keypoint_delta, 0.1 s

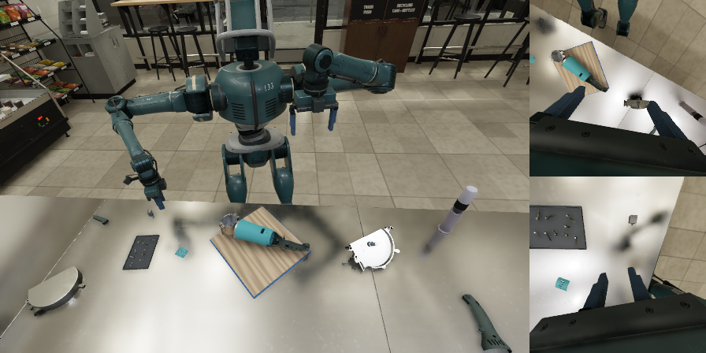R -465 747 700, 0 100 0, -26 0 96, 36. L 125 424 690, 0 100 0, 99 0 14, 110. Base. Camera 1618, -4 67 74, 100 6 0

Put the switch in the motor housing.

R456509514485500502510500497 L500500500 B500500500
